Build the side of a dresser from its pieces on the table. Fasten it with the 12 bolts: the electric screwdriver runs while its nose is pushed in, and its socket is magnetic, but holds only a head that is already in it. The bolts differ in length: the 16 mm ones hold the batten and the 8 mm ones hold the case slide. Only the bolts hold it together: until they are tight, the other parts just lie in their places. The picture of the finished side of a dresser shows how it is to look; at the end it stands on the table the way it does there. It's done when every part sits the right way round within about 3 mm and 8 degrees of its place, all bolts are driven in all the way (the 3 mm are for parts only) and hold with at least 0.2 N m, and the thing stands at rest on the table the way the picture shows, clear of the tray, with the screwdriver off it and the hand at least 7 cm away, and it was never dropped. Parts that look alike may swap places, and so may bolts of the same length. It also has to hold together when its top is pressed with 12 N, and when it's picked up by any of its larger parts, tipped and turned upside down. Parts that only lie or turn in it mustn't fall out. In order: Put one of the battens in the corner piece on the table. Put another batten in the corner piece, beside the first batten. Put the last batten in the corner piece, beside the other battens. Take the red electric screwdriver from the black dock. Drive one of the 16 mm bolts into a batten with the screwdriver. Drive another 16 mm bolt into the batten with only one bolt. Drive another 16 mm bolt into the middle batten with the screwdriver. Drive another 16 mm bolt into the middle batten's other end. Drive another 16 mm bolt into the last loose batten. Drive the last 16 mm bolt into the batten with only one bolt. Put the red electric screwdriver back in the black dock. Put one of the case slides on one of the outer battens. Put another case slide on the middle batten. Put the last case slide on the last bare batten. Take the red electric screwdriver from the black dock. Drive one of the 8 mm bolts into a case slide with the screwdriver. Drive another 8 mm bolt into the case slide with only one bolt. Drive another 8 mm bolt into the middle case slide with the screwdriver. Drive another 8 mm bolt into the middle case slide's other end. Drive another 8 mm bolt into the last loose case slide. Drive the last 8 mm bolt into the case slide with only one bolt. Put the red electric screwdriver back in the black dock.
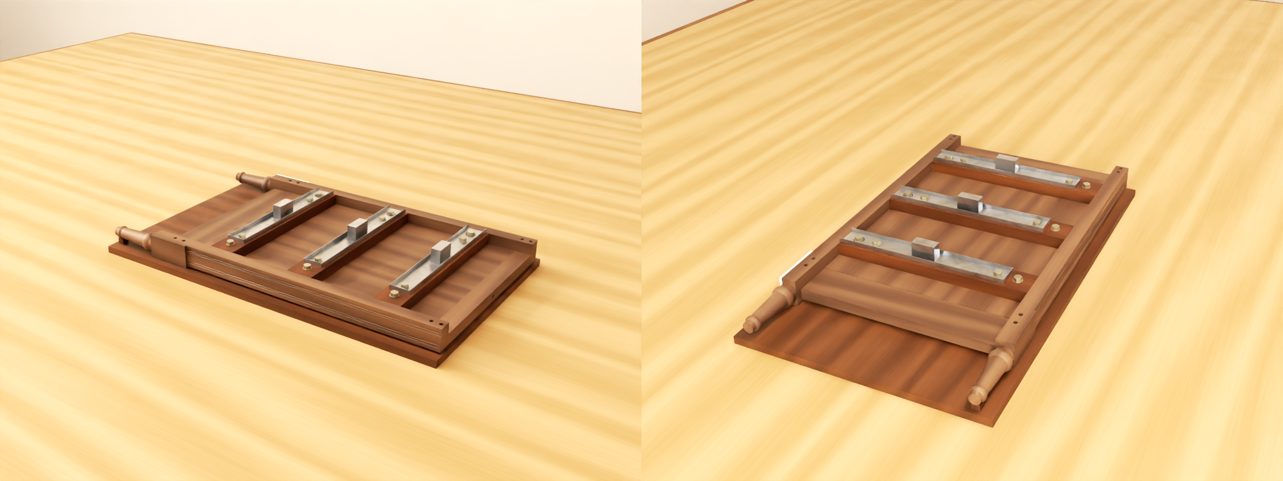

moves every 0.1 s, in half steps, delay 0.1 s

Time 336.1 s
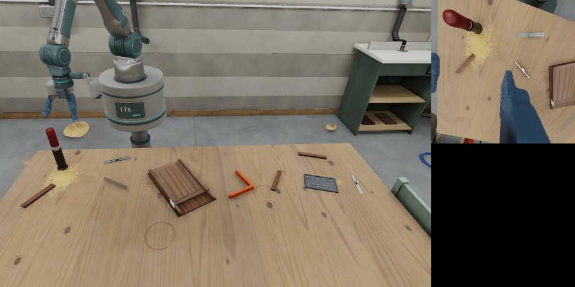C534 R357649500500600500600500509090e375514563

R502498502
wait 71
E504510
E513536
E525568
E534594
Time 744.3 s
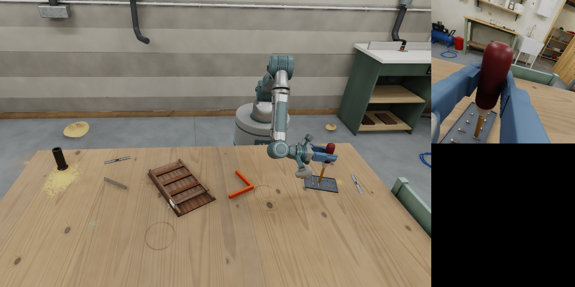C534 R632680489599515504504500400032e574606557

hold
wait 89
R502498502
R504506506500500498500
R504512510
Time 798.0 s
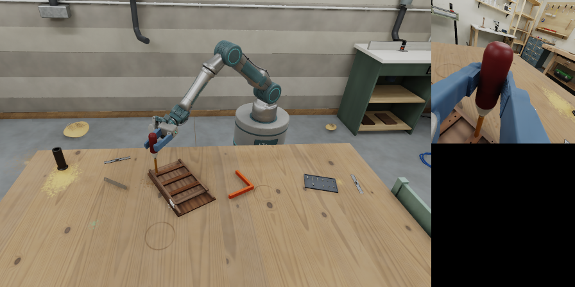C534 R429678496454515413411500547032e517604593

R502506504
hold
hold
R503504501
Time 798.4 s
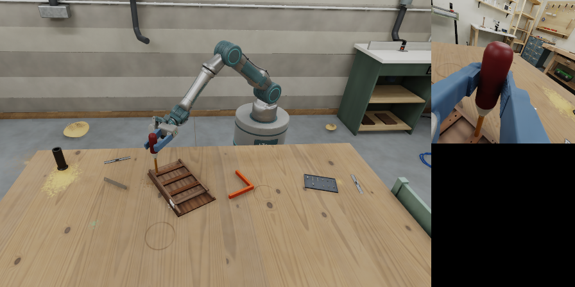C534 R429678496454516413411501547032e516604592

hold
hold
R502504504
R502506504
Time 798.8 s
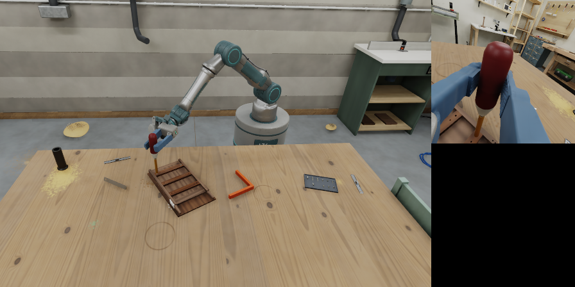C534 R429679496454516413411501546032e516604592

hold
hold
hold
hold
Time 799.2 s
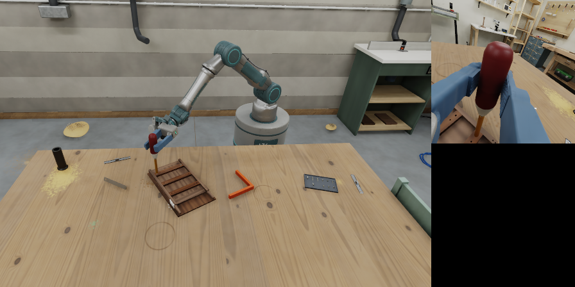C534 R429679496454516413411501547032e516604592

R503506501
hold
hold
hold
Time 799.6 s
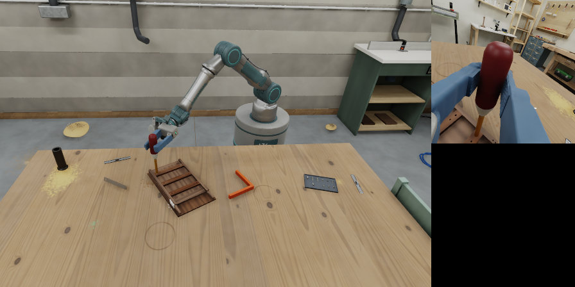C534 R429679496454516413411500546032e516604592

R502504504
hold
R502506504
hold
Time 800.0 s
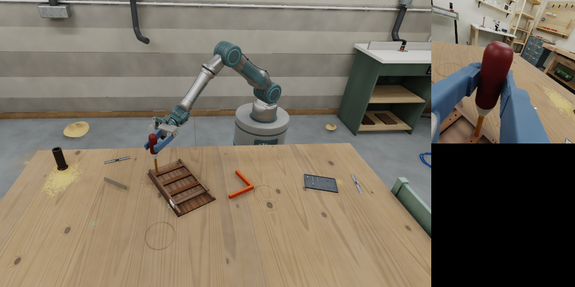C534 R429679496454516412411501546032e516604592

hold
hold
hold
R503506501
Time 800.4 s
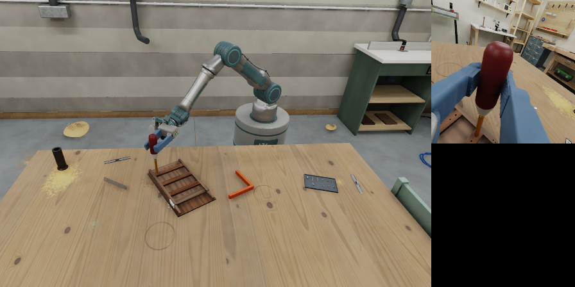C534 R429679496454516412411501546032e516604592

hold
hold
hold
hold
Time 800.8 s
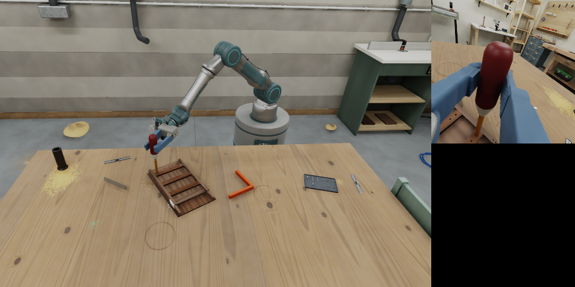C534 R429680496454516413411500546032e516605592

R502506504
hold
hold
hold
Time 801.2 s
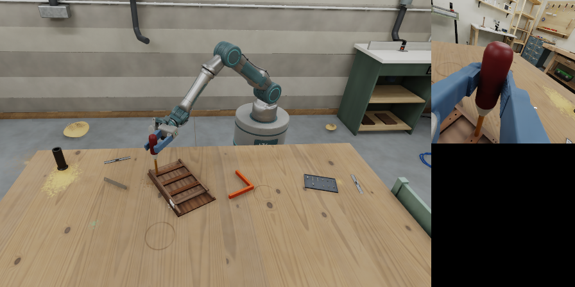C534 R429680496454516412411501546032e516605592

hold
hold
hold
hold
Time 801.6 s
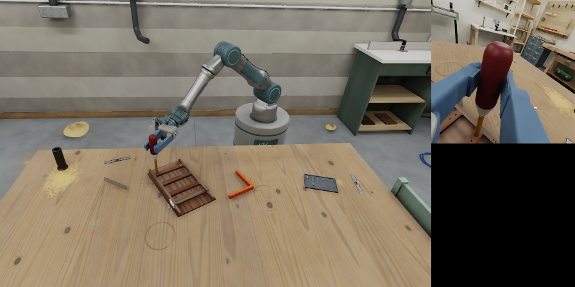C534 R429680496454516413411501546032e516605592

R503506501
hold
hold
R502504504
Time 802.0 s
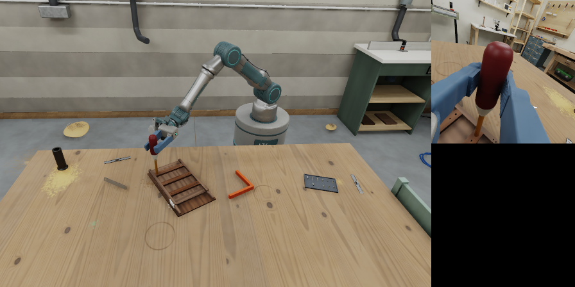C534 R429680496454516413411500546032e516605592

hold
hold
hold
R503506501
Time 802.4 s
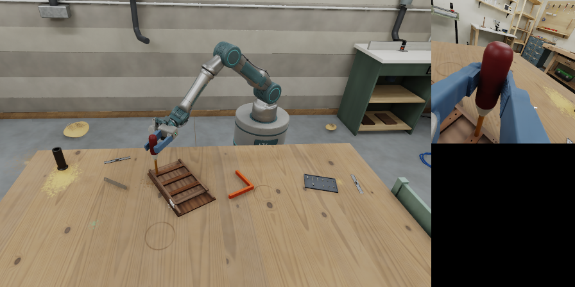C534 R429680496454516412411501546032e516605592

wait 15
R502504504
R502502504
R502500504
R501498502
R500498500502500499500
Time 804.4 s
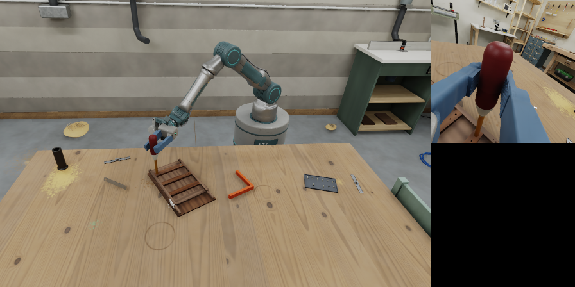C534 R429680496454516412411501546032e516605592

R500500496505500497500
R497502490509500495500
R494504485512500493500
R493504483514500493500
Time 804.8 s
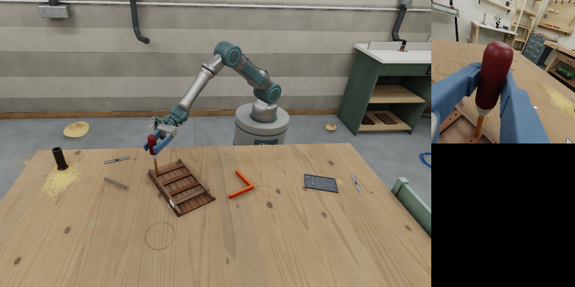C534 R428680494455520413411501546032e516604592

R495504482514500493500
R493506481514500493500
R494508480516500492500
R493506481516502492500
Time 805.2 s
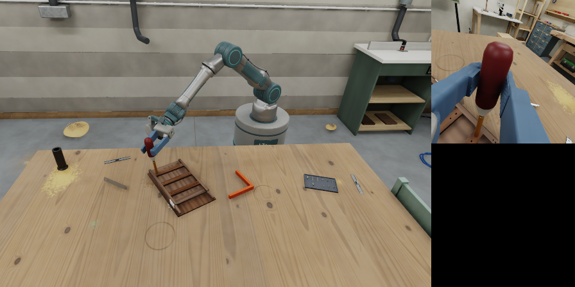C534 R426681489457534416411501546032e517605590

R493506481514502493500
R490506485514500493500
R491506487510500493500
R491502487509502495500
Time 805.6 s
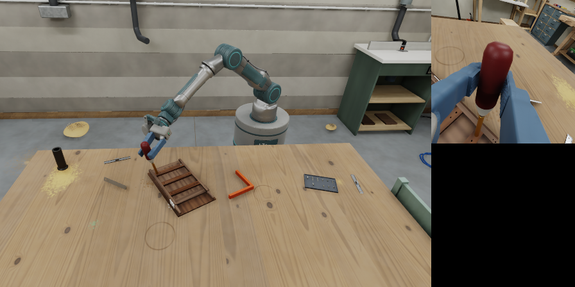C534 R425683486459545421411500546032e517607588

R494498489508500498500
R495494491504500500500
R495484494502500499500
R495478496502500499500
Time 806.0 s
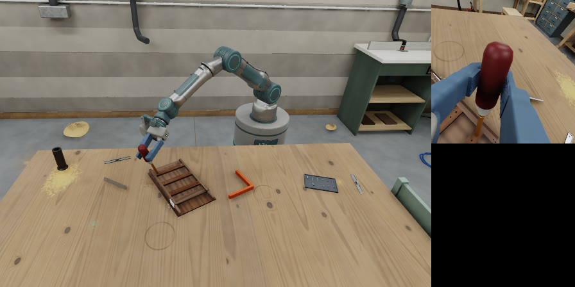C534 R423684484461552424411501546032e516609586

R500482500
hold
hold
hold
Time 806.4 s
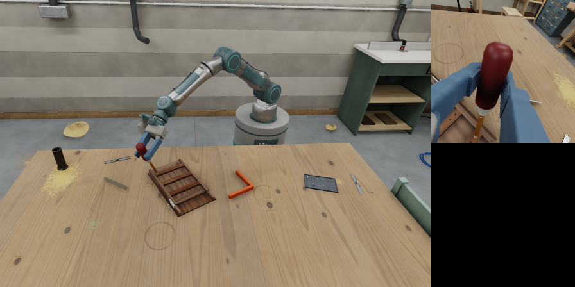C534 R422682483461552424411500546032e516609586

hold
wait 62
R503490501502500499500
R504480498505502497500
R512474498504500498500
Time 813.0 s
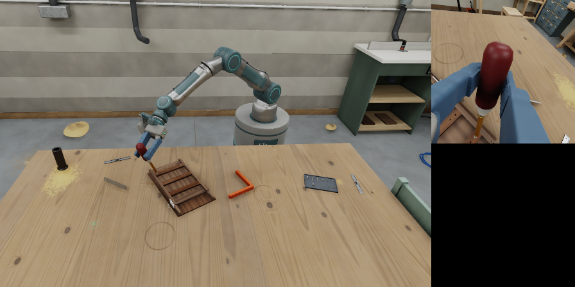C534 R422681482461554425412500547032e516609586

R529472498500494500500
R552476500498484501500
R573476499496476502500
R594478498495468503500
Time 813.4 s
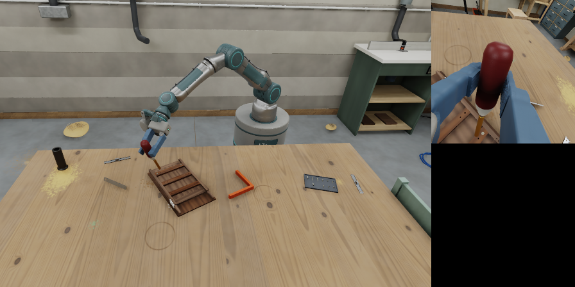C534 R429677481466554423408500540032e519606587

R610480498494464500500
R616482500494464500500
R618484501494464500500
R619484502494464499500
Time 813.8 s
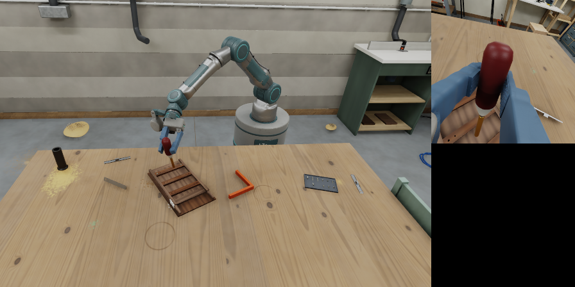C534 R454673481488549414401500514032e527596591

R616484508494466499500
R617484511494466498500
R620486511494466498500
R622488510494466498500
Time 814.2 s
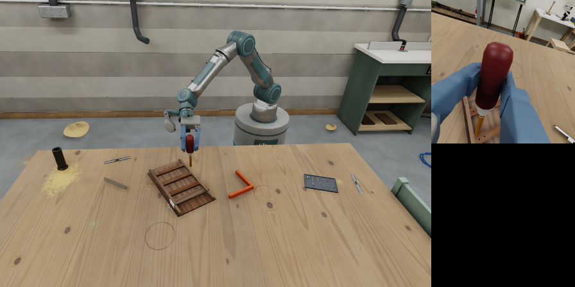C534 R479671482508545411400500491032e533591594

R619488511494468497500
R620490512494468499500
R622492513496466499500
R621492513497466497500
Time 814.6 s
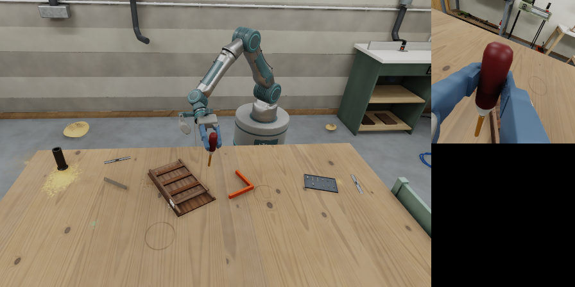C534 R503669484528542414405500469032e539587595

R620490514495466496500
R619492515495468496500
R619492515495468496500
R619494515496466495500
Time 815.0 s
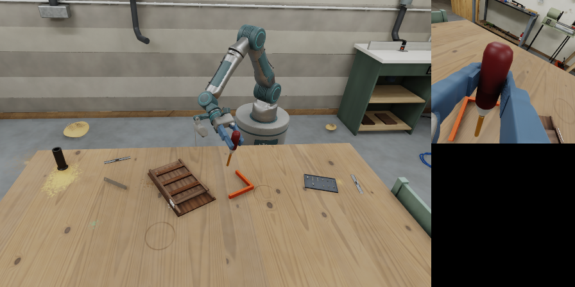C534 R528668486548538421414500448032e545584594

R616496516496466495500
R618498518495466497500
R621498518495466496500
R620496518497466495500
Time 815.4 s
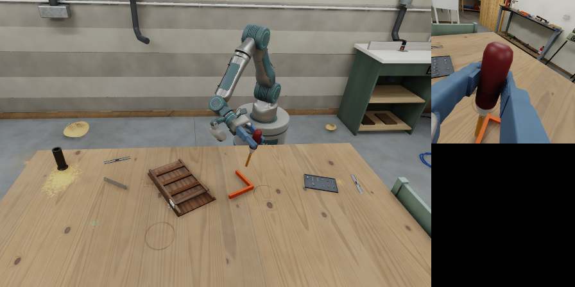C534 R552668489566534433429500430032e550584592

R619498516497466494500
R617498519497466494500
R614498521498464494500
R615500521495464493500
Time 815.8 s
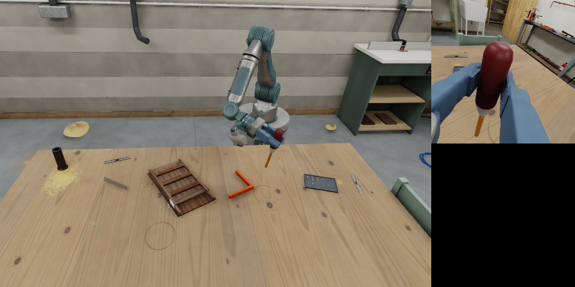C534 R573668492580531448445501417032e554584588

R616502520496464493500
R616504518499464494500
R614504519499462494500
R611506518499462492500
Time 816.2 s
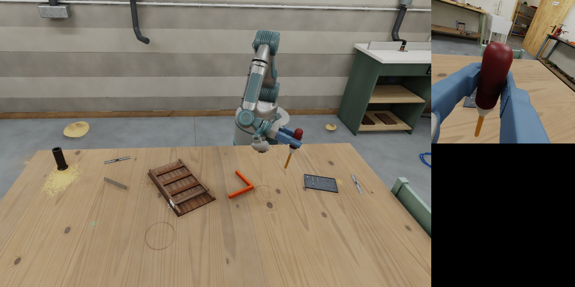C534 R600670496593525473472501404032e561588579

R611508515498462492500
R608512514498460492500
R604514516501458492500
R591518515501458492500
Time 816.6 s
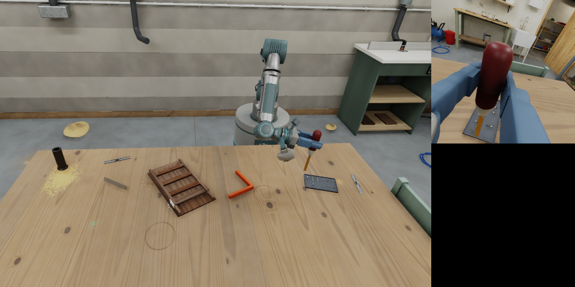C534 R622672499598520500500500400032e569595568

R578524514500462494500
R557528510500474496500
R535526507501488496500
R517518505500496498500
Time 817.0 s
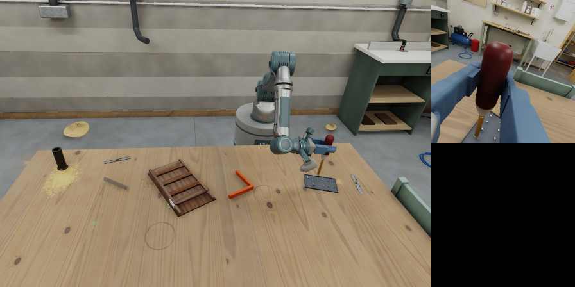C534 R635678500597516520520500402032e576604559

hold
hold
hold
hold
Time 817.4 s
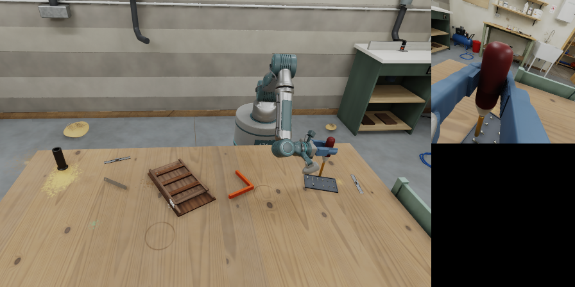C534 R636679500597516520521500402032e576605558

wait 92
R500502502
R497512505
R494520507502498500500
R495518505
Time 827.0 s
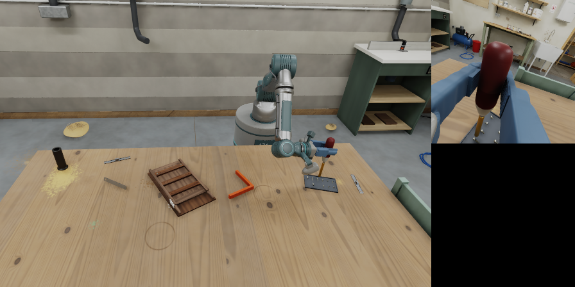C534 R635681501597516520521500402032e576607557

R498512502
R500506502
R502502502
R502502502
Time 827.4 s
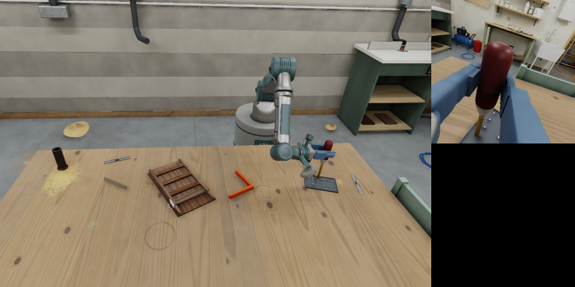C534 R635684501596516521521501402032e576608556

R500502498
R497502487500502500500
R493502476500504500500
R492502468498504500500
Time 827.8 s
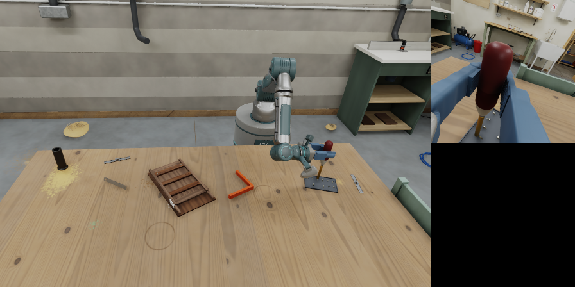C534 R635684499597516521521502402032e575610555

R493502464498504502500
R493500462498506502500
R492500464
R491502468498504500500
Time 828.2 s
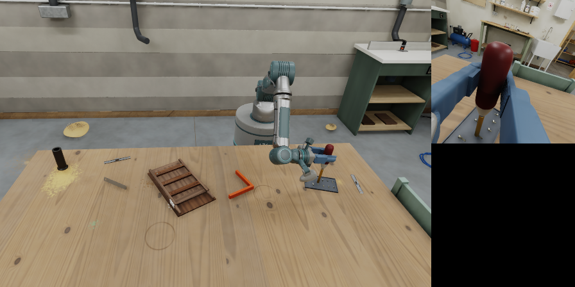C534 R633684491597516518518502402032e574613552

R494502477
R498502488
hold
R501500504
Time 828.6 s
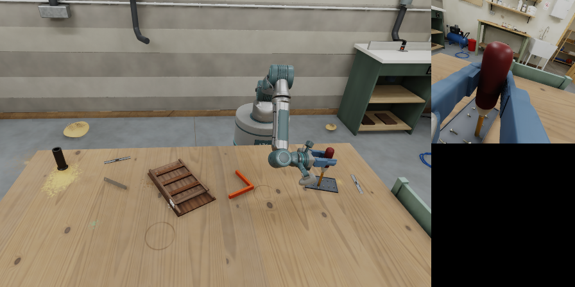C534 R632684487597516517517502401032e574615551

R501498506
R503496505
R504494503
R504488503
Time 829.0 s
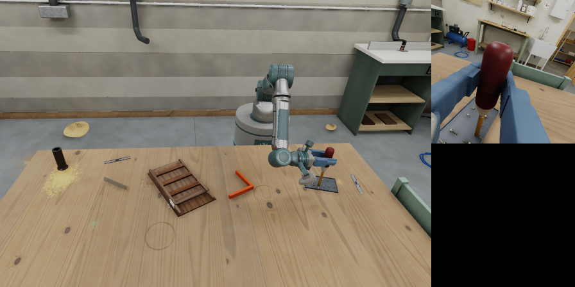C534 R632684487597516516516501401032e574615551

R503482505500498500500
R507480507499496504500
R517482509498492512500
R530486515495484519500
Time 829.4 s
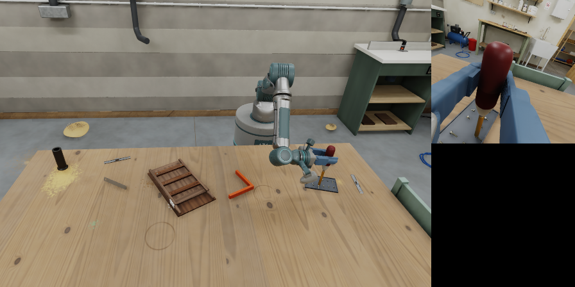C534 R633682488597518518518501402032e575612553

R541492522492478529500
R546500531488472536500
R549506541485468539500
R545512549483464538500
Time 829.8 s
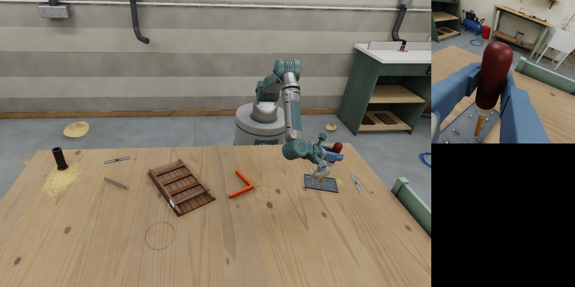C534 R640681492588536530532500405032e582609555

R537520552480464537500
R528524556478462536500
R520530560478462534500
R512532561476460532500
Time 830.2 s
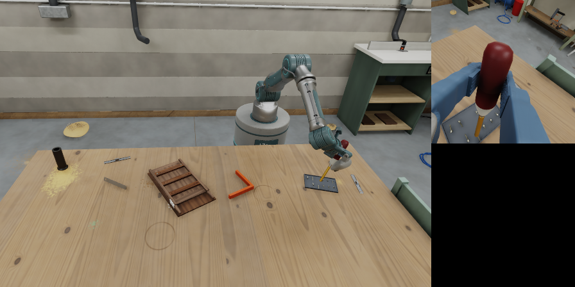C534 R648686502565563543556499417032e593605559

R503536561475460531500
R493538561474458528500
R483540560472458526500
R473542555473458524500
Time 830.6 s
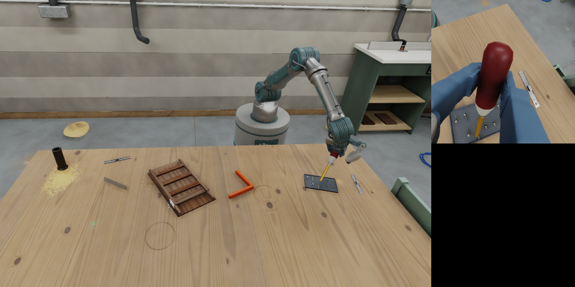C534 R650694515536582545578501437032e602598567

R466544552472458524500
R459548546472456520500
R458546539475458518500
R462540530479466514500
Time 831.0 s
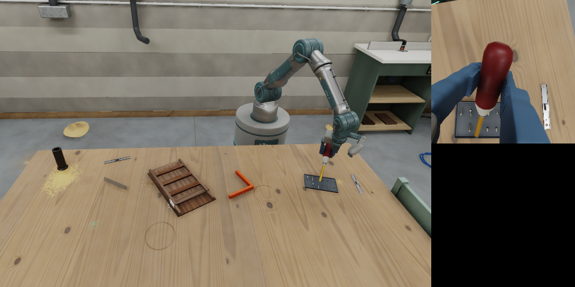C534 R642706527506595532594505468032e607591579

R470532520484476510500
R478524514489484506500
R487516508494490503500
R492508505
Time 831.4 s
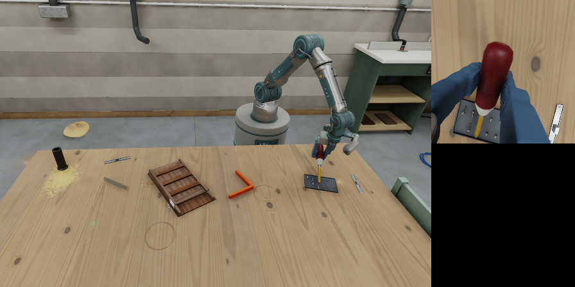C534 R637713531496597522598508483032e608589581

hold
hold
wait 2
R498494500498500502500
hold
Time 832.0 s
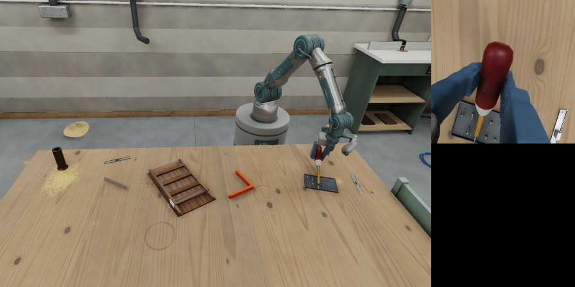C534 R637714531495597522598508484032e608589581

hold
R498496502
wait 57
R498496500500500498500
R500494498497506484500
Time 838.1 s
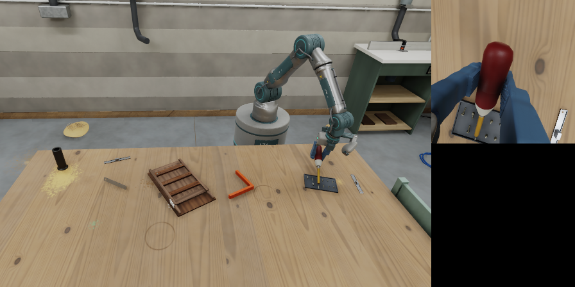C534 R637714531495597522598509484032e608589581

R504492496495512468500
R503488494495514458500
R502488491492514457500
R501492491491514459500
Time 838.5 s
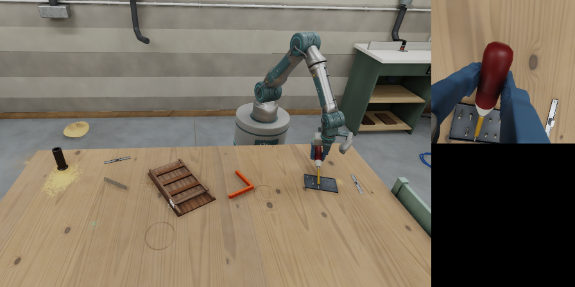C534 R637714530518597518596486477032e600586583

R501492493492514462500
R500494496494510476500
hold
R498496501499502498500
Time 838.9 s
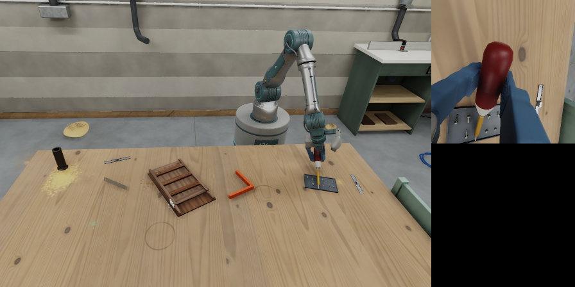C534 R638713528540591511589465470032e595584583

hold
hold
hold
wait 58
R498496501500498503500
